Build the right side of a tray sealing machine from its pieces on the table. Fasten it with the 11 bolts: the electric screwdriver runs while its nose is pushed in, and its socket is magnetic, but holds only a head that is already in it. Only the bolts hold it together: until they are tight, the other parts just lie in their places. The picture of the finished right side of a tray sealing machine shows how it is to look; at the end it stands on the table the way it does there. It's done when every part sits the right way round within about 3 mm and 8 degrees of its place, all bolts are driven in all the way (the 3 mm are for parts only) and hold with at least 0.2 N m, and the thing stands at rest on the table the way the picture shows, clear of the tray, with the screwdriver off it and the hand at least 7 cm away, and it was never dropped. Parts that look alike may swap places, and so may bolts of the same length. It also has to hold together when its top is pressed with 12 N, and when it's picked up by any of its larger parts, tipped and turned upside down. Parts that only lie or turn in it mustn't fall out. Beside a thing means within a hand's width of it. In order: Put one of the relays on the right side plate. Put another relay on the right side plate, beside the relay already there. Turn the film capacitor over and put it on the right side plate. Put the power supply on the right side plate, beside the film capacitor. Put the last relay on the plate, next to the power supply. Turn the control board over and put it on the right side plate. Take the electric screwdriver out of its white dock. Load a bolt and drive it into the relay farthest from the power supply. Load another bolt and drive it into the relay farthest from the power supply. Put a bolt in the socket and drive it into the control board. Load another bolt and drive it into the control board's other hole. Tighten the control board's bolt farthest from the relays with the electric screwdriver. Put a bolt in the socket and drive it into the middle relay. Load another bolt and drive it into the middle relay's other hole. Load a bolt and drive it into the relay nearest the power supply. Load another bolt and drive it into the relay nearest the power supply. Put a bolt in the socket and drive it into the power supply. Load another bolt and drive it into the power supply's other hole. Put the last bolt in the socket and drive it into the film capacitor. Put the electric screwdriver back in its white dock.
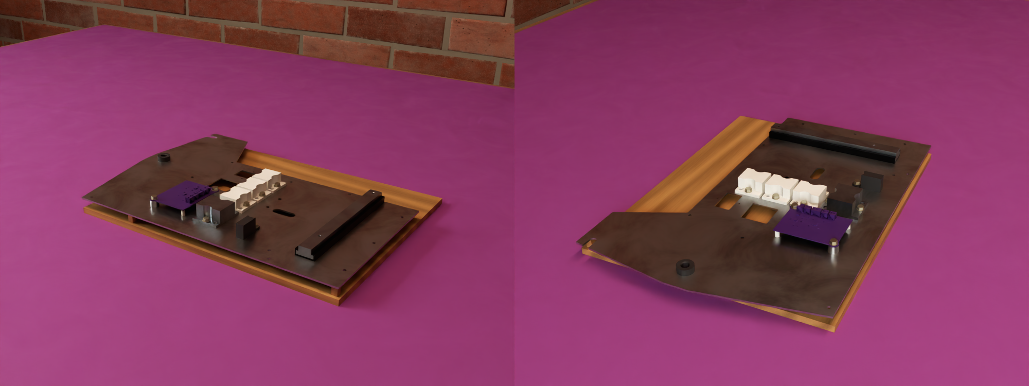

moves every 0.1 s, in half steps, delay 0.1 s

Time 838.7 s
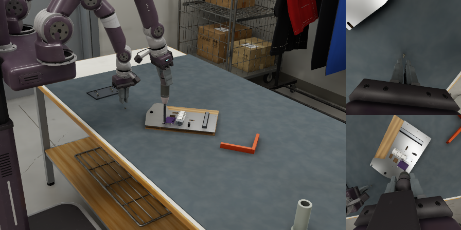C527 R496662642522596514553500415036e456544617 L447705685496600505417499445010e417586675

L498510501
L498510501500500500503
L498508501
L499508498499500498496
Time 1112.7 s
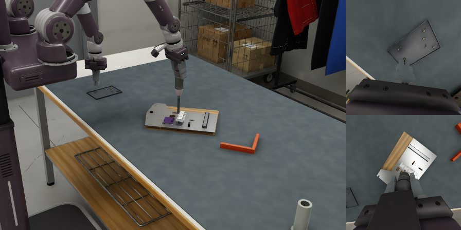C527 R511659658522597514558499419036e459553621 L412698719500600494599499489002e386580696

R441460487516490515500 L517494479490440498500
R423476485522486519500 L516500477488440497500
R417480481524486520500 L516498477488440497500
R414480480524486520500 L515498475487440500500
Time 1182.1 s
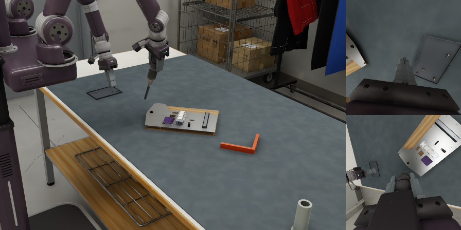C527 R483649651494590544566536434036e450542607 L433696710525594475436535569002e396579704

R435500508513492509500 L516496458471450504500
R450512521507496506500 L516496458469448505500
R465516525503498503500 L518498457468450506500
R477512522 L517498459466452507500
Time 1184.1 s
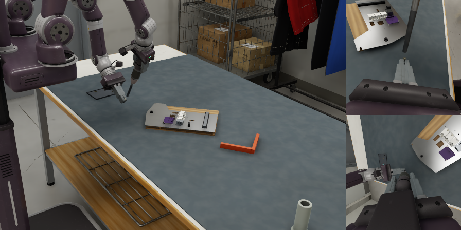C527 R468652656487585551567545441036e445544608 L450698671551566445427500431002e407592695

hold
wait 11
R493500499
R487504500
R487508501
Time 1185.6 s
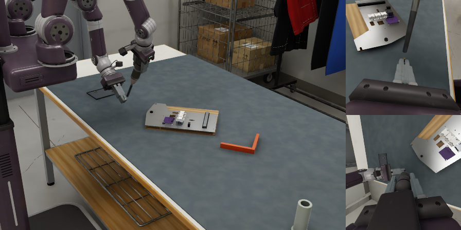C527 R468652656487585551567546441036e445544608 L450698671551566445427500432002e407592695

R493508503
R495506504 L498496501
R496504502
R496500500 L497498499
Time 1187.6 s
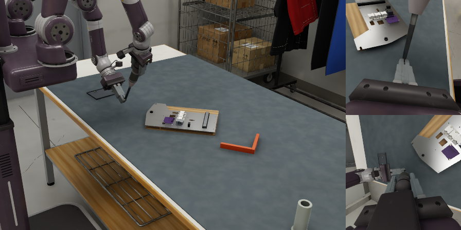C527 R466656658487585551567546441036e445546609 L449698671551567446427500432002e406592695

R494504501
hold
hold
hold
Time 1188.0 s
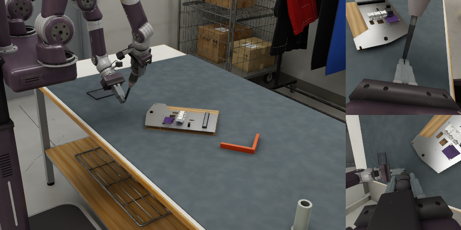C527 R466656658487585551567545441036e445547609 L449698671551567446427500432001e406592695

hold
R497498499
R499494498
hold
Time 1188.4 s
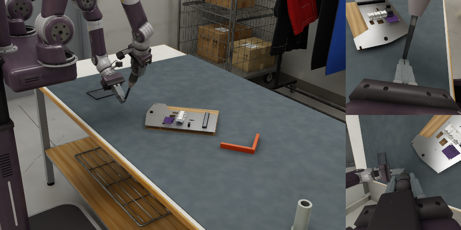C527 R466656658487585551567545441036e445546609 L449698671551567446427500432001e406592695

hold
hold
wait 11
R496502502
R495504503
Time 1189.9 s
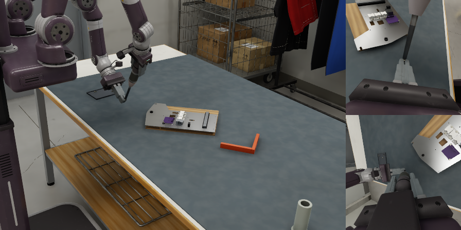C527 R466656658487585551567545441036e445546609 L449698671551567446427500432002e406592695

R495504503
R494504501
hold
hold
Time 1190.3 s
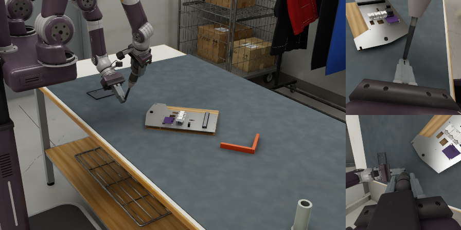C527 R465657658486585551567546441036e445547609 L449698671551567446427500432001e407592695

hold
R498498501
R499494498
R499494498
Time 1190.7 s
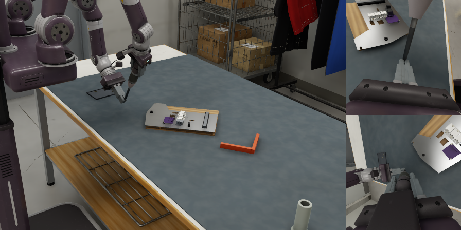C527 R465656658486585551567545441036e445547610 L449698671551567446427500431002e406592695

R499494498
hold
hold
hold
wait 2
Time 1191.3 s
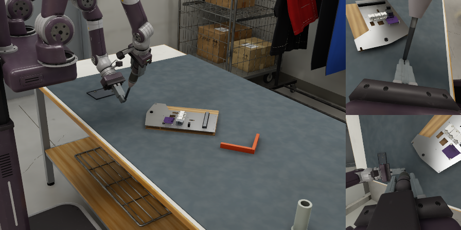C527 R466656658486585551567546441036e445546609 L449697671551566445427500431002e406592695

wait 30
L497500499500500500514
L497500499500500500508
hold
hold
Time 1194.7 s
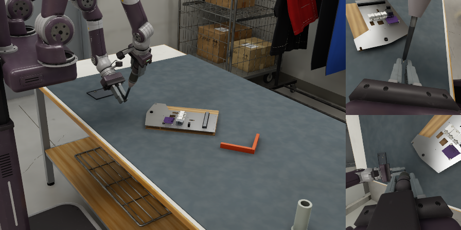C527 R466656658487585551567545441036e445546609 L449698671551566445427500431009e406592696

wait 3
R500490496
R505480491
R505476491
R503480492
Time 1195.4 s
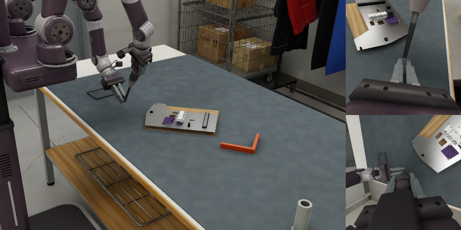C527 R467654657487585551567546441036e445544608 L449698671551566445427500432009e406592696

R503486497
R501492497
hold
R497496499
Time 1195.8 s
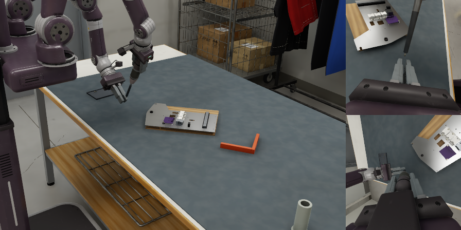C527 R467652656487585551567545441036e444543607 L449698671551566445427500431009e406592696

hold
hold
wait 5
L499498498500500500506
hold
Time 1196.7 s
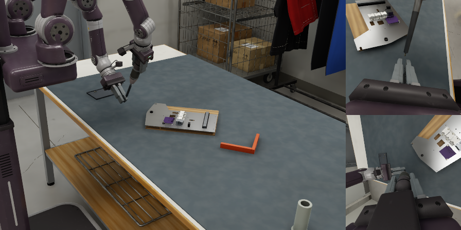C527 R467652656487585551567545441036e444543607 L449698671551566445427500431009e406592696

L496496502500500500504
L486488513
R501494497 L475482527504500500504
R515488493 L468482545515506504500
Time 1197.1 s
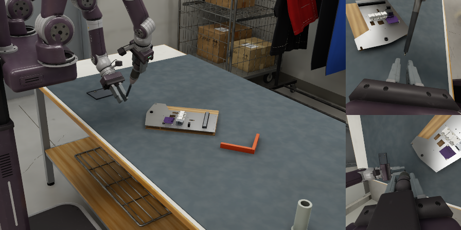C527 R467652656487585551567546441036e444543607 L448696673551567446427500431024e405589698

R531484490 L465488562526512508500
R550484488495504498500 L469498580538518516500
R564488486488508492500 L470506593547522520500
R572496489483512488500 L468506598550526523500
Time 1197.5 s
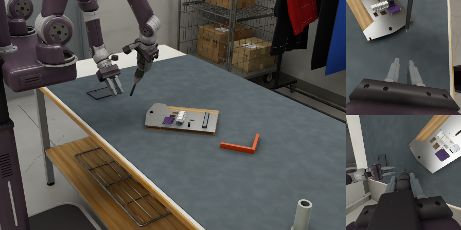C527 R474649654487586549567544440036e447543606 L441695686543578455422507438024e402583701

R575502492481514487500 L466504604549530526500
R578504493478516486500 L463504607547530527500
R578506493479516483500 L463502607546528527500
R572504493482516484500 L468504594539526526500
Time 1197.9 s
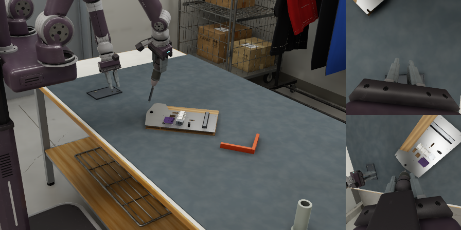C527 R491650652500593536563528428036e452543609 L434696708520596479409510460024e403576705

R563500493483514486500 L475508580532524523500
R563500493484514485500 L480518566526518519500
R568502491484514483500 L484532556517510514500
R562510491484514485500 L489536543510506508500
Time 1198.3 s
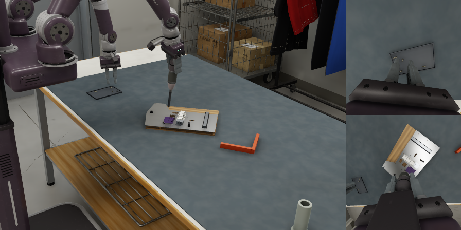C527 R508652650515597520556508418036e458547614 L428700728501600501402501478024e407579710

R542524496491510489500 L492528526
R522530499 L497516512
R506524499499502498500
R499512498 L497500499502500499500
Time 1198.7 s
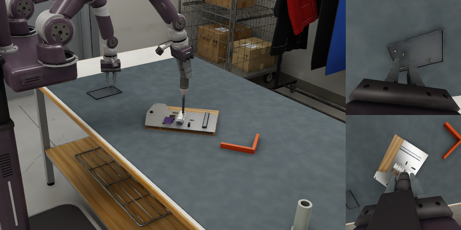C527 R516657649522597513552500415036e461552616 L427705733498600504402499480024e407583712

L497498499
R497498499
hold
hold
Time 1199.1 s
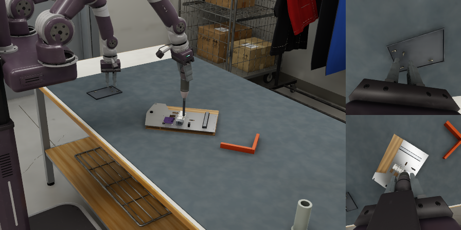C527 R517660649522597513552500414036e462554617 L427705733498600505402499480024e407583712

hold
R497494499
R497494499499500498500
hold
hold
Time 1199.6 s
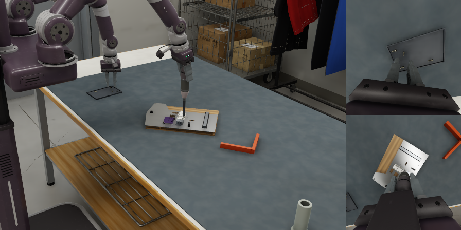C527 R517660649522597512551499414036e462554617 L427705733498600505402499480024e407584712

hold
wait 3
R497500497
R497506497
R497508497
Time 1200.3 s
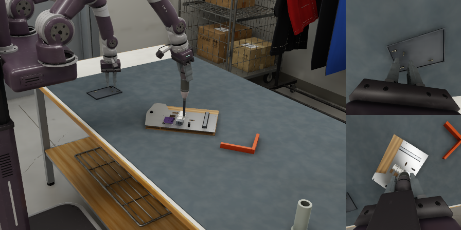C527 R517660649523597512552499414036e462554617 L427705733498600505402499480024e407584712

R497504499
R496500500
R496498500
R497498499
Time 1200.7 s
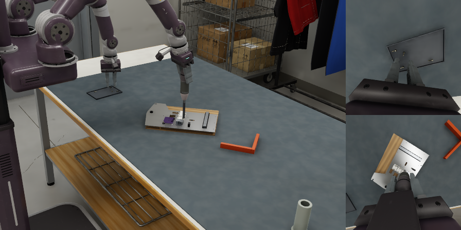C527 R516662649523597512552499414036e462555618 L427705733498600505402499480024e407584712

hold
hold
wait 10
R496496500
hold
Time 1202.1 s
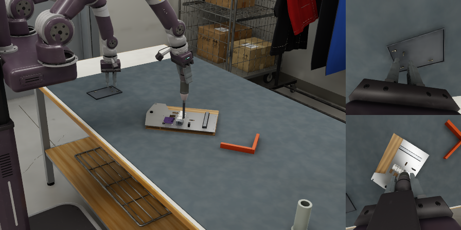C527 R516662649523597512552499414036e462555618 L427705733498600505402499480024e407584712

R498498501
hold
hold
R496496500
R495498498
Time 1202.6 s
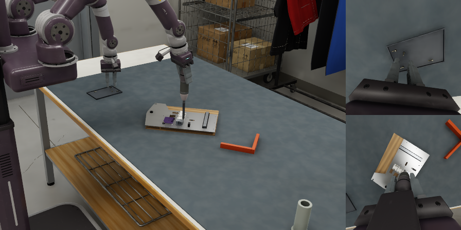C527 R516662650523597512552499414036e462556618 L427705733498600505402499480024e407583712

hold
R498498496
R498498496
R498498496
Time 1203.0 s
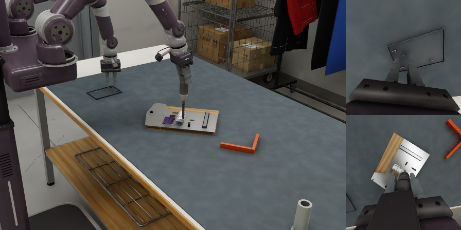C527 R516663649523597512552499414036e462556618 L427705733498600505402499480024e407583712

R499498498
R500498500
hold
R498498501
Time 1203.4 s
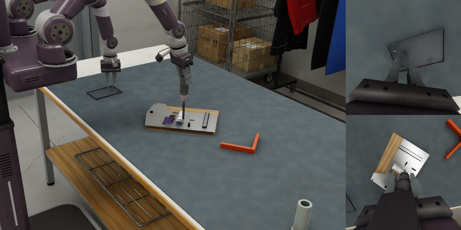C527 R516663649523597512552499414036e463556618 L427705733498600505402499480024e407584712

hold
R496498500
hold
R497498497
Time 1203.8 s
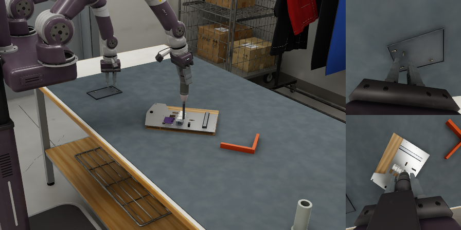C527 R516663650523597512552499414036e463556618 L427705733498600505402499480024e407584712

hold
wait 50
R497498499
R499502498
R499506498
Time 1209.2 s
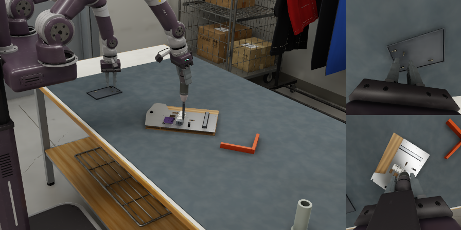C527 R516663650523597512552499414036e463556618 L427705733498600505402499480024e407584712

hold
R497504499
R497506499
hold
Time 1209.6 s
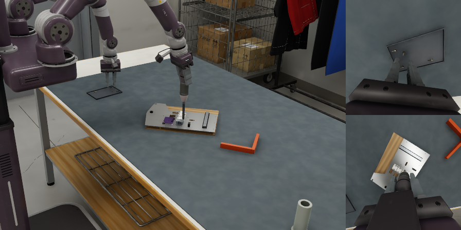C527 R516664650523597512552499414036e463557618 L426705733498600505402499480024e407584712

R500504500
R500506500
R499506498
R498506496
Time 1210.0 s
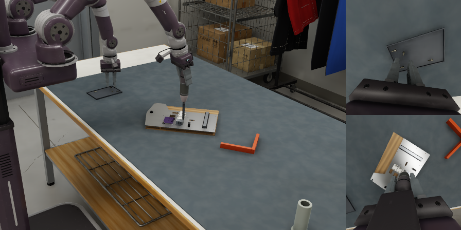C527 R516664650522597512552499414036e463557618 L426705733498600505402499480024e407584712

hold
R497506497
R496506495
hold
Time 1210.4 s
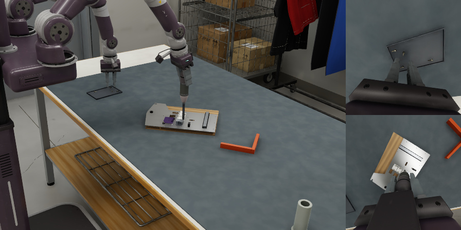C527 R516664650522597512552499414036e463557618 L426705733498600505402499480024e407584712

R497506497
hold
R497506499
hold
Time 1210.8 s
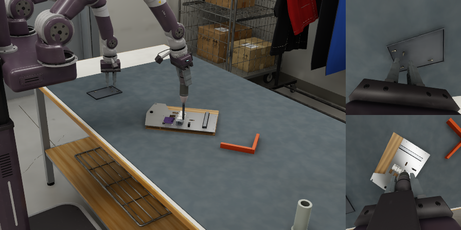C527 R516665649523597512552499414036e463557618 L426705733498600505402499480024e407584712

R497508499
hold
R499506498
hold
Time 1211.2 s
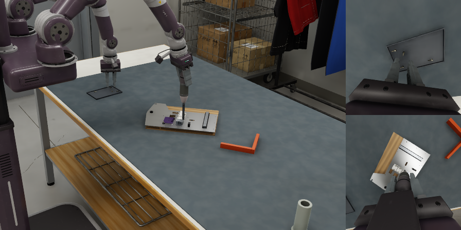C527 R516665650523597512552499414036e463558618 L426705733498600505402499480024e407584712

hold
hold
R497506497 L499498498500500500486
L501502497
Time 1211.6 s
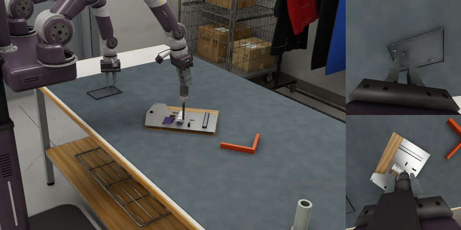C527 R516665650522597512552499414036e463558618 L426705733498600505402499480024e407584712

L502506495
R499508498 L504508494
L504508494
L503508497
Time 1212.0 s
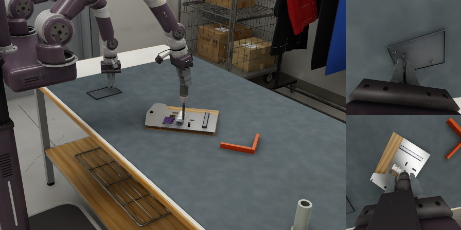C527 R516665650523597512552499414036e463558618 L427707732498600505402499480009e408585711

L503510497500498500500
L502510495500498500503
L501510497502500499503
L497510499
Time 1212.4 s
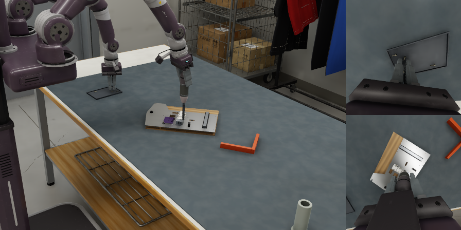C527 R516665650522597512552499414036e463558618 L428709731498600505402499479012e408588711

L497508499500500500496
R497508497 L499506498
L499504498
L499498498
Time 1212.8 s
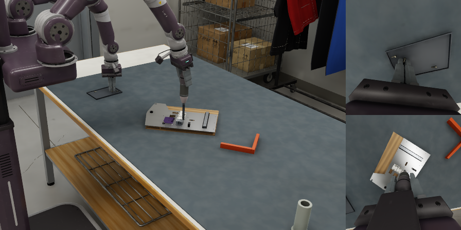C527 R516665649523597512552499414036e463558618 L428711731498600505402499479006e408589711

hold
hold
hold
hold
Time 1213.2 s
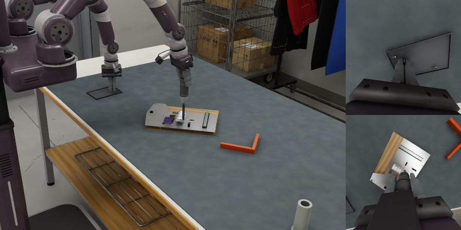C527 R516665650523597512552499414036e463558618 L428711731498600505402499479007e408589711

hold
L500498500500500500493
hold
hold
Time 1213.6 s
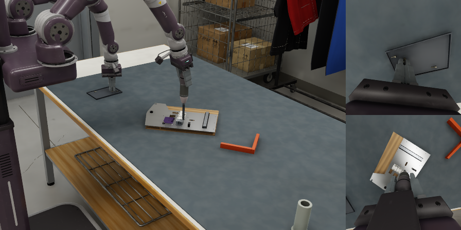C527 R516665649523597512552499414036e463558618 L428711731498600505402499479002e408589711

R497508499
hold
hold
hold
